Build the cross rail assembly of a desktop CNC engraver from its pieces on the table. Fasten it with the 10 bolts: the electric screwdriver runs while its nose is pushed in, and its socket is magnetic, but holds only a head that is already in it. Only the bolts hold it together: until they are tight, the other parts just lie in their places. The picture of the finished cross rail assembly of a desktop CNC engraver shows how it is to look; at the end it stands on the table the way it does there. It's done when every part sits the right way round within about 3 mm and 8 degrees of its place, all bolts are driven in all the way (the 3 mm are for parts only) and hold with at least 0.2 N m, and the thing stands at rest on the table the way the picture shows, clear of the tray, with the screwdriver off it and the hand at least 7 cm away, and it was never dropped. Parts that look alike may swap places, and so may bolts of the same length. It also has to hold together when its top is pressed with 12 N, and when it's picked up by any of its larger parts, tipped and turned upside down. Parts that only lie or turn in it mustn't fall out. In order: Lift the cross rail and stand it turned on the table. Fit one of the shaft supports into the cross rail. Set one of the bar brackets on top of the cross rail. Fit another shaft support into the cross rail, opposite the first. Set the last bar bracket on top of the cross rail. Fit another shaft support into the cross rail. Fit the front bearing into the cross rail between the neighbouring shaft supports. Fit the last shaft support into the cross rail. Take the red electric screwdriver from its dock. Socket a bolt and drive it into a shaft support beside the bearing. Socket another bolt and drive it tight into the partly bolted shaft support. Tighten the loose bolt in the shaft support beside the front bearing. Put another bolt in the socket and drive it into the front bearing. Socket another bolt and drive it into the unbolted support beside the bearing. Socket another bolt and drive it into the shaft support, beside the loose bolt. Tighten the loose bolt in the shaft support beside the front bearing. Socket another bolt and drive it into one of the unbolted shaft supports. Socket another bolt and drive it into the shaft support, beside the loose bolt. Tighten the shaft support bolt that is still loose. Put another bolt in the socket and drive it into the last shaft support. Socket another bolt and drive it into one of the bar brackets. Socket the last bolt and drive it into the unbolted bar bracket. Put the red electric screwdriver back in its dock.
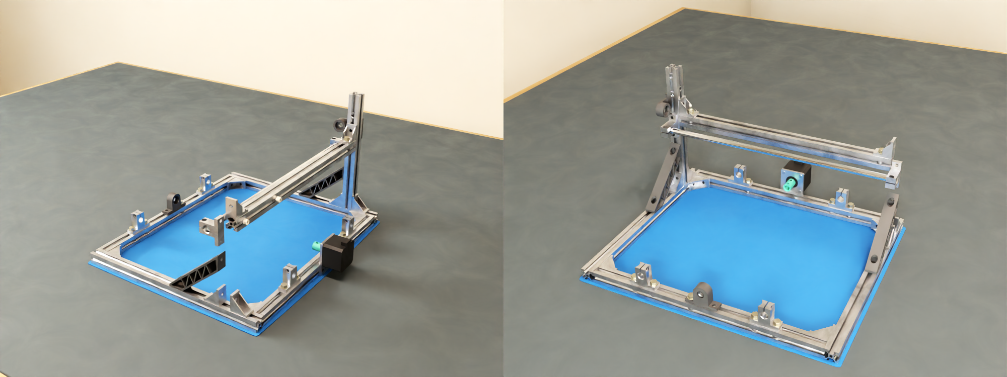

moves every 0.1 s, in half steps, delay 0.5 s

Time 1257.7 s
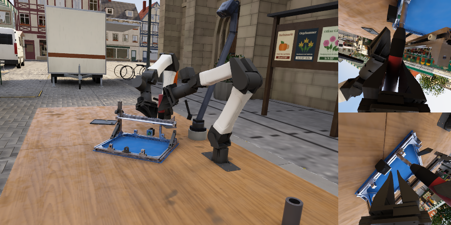C512 R488581557514579441560446442013 L492563548413544523476502403031

hold
hold
L555616448
hold
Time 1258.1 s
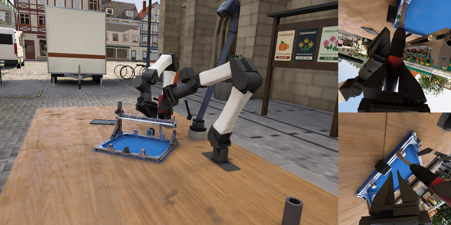C512 R488581557514579441560446442013 L492564548413544522477503403031

hold
L557616448
hold
hold
L557616448
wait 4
L555616448
hold
hold
L557618448
L556620446
L558624445455510460500
L560624445
hold
hold
L555618448458508462500
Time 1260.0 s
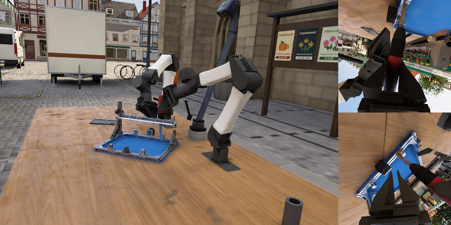C512 R488581557514579441560446442013 L492564548413544522477503403031

L543592461467508470500
L530558476478504482500
L516526489490504492500
L500500498498502498500
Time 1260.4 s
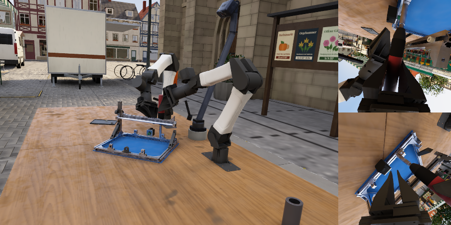C512 R488581557514579441560446442013 L492564548413544523476503403031

L498496500500502500500
L498496502
hold
hold
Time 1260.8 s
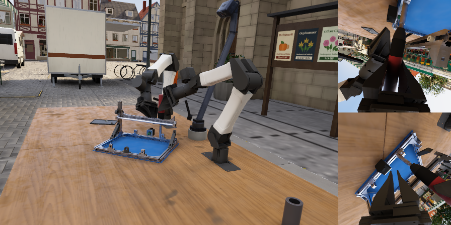C512 R488581557514579441560446442013 L492563548413543523476504403031

hold
hold
hold
L496494503502500502500
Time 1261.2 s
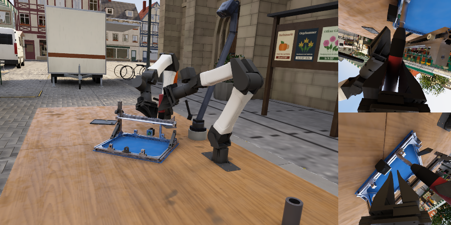C512 R488581557514579441560446442013 L492562548413543523476504403031

L493482506505500505500
L487468509510498508500
L486458511510498510500
L484448511513498512500
L484444509
L484438509
L484432509
L484426509
L484422511
L484424509
L483426507
L484428509
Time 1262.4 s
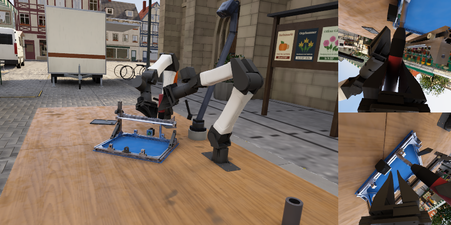C512 R488581557514579441560446442013 L492562548413543523476505403031

L484434509
L484442511
hold
hold
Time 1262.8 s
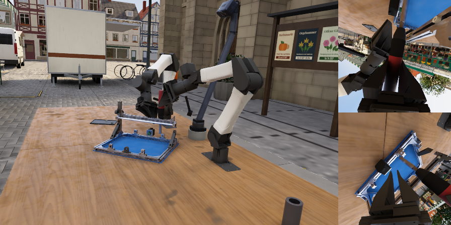C512 R488581557514579441560446442013 L491556548413543523476504403031

hold
hold
hold
hold
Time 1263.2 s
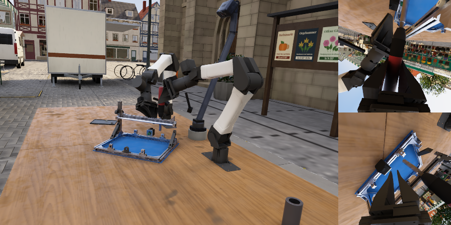C512 R488581557514579441560446442013 L491553548413543523476504403031

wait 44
R498498498
R494496499500502502500 L486456509515498513500
R484494503501502504497
R466494511506504507507
R443494522512508510500 L486456511
R418494537519512514500 L482450514517498515500
R403494554526516515500 L476440521523496514500
R397496568529516514500 L466428531530496516500
R397496574531516512500 L452416546540496516500
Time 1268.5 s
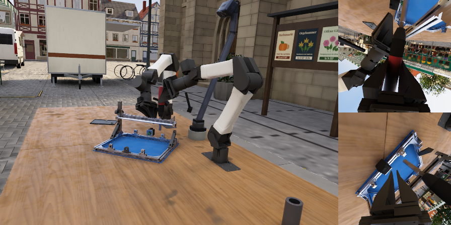C512 R487581558513580442561447440010 L491553548413543523476505403031

R392498573531514510500 L435402564551496518500
R390502571528512509500 L418396580558498517500
R388506570528512507500 L403400593564500516500
R390510571526512505500 L392410600566504515500
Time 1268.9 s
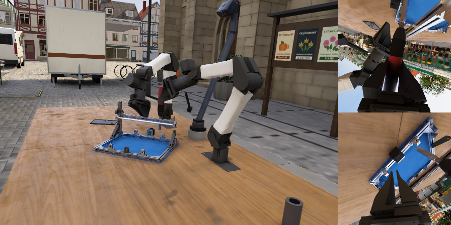C512 R472580566501588452559460430010 L490553549413542524477507403031

R394516572523510502500 L383422597564506514500
R399520576522510500500 L379432590564508512500
R404524579520508500500 L378440584562510512500
R409526584520508498500 L383446577558512513500
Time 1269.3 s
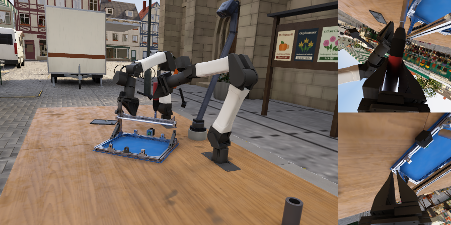C512 R454580578493594467555476420010 L480547559412536531478527406031

R414528589518508496500 L397448564552510514500
R421528594517508494500 L415444546544508516500
R427528601517508494500 L440434528536506517500
R432530608517506493500 L459424519
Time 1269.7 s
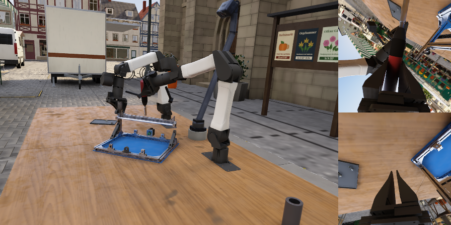C512 R436583590490597480551487415010 L463547574415529544476552418031

R439530610514506491500
R448530604513506491500
R461528588511504492500
R473526567509502492500
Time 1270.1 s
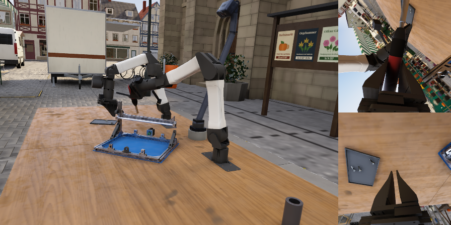C512 R422588605491599490547495412010 L451552581418525552474566429031

R482520544
R489514527503502495500
hold
hold
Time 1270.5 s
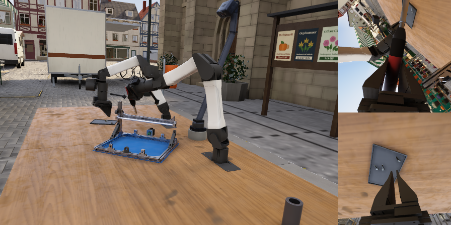C512 R413593622494600498544500410010 L450552581419524553475567430031

hold
hold
hold
hold
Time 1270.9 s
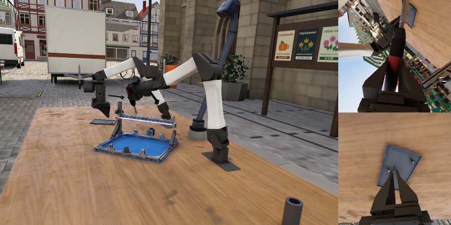C512 R411595627497600500542501409010 L450552581419524553475567430031

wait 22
R501506504 L484416511
R504512501500504498500 L488418511518500521500
R506522501499510496500 L490420510
R506532501499516496500
R504536501501518496500
R505538503502516498500
R503534504502512498500
R503532504
R502526502
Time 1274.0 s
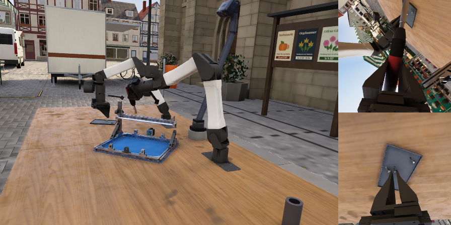C512 R411596627497600499540501408010 L450552581419524553474567430031

R505520503
R505516505
hold
R503512504502502498490
